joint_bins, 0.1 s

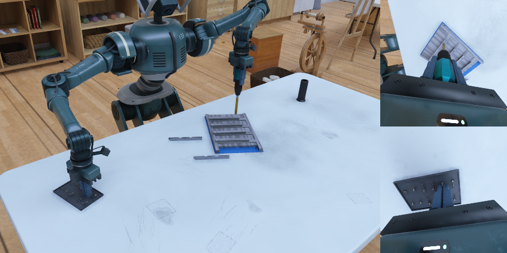R joints 64 74 -74 70 -93 79 -112, 437 -566 775, 0 0 -100, 95 30 0, 2. L joints 136 51 -124 125 -65 79 -34, 356 205 970, 1 0 -100, 99 -11 1, 33. Torso joints 310. Base. Camera 1356 -873 1575, -67 54 -50, 62 79 3

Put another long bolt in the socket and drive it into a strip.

128 128 128 128 128 128 128 0 128 128 128 128 128 128 128 1 128 128 128 128
